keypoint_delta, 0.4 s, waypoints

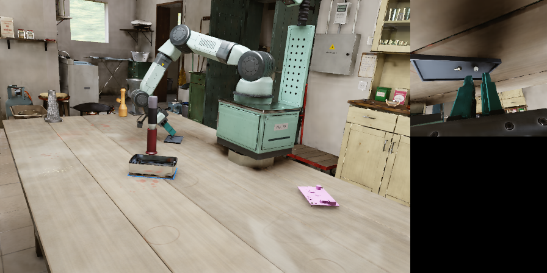R -132 386 1436, 64 72 27, -39 0 92, 14. Camera 420, 2 27 96, 100 -8 0

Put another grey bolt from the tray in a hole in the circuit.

R488525492526470508522470516
